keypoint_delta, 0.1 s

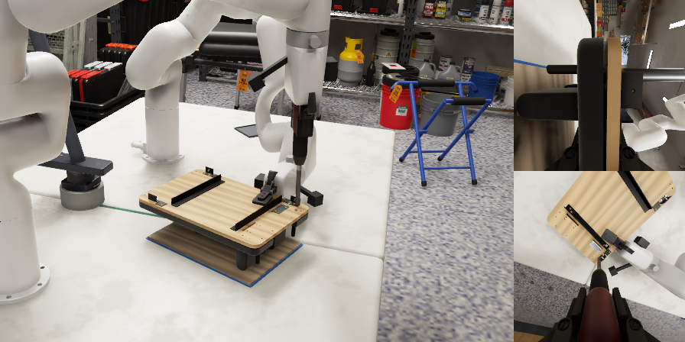R 104 321 976, 4 100 9, -19 -8 98, 34. L 41 528 1013, -39 2 -92, -1 -100 -1, 24. Camera 610, 2 40 91, 100 -5 0

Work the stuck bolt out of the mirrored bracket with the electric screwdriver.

R501501499491497532504502468 L497501500500533499500486500
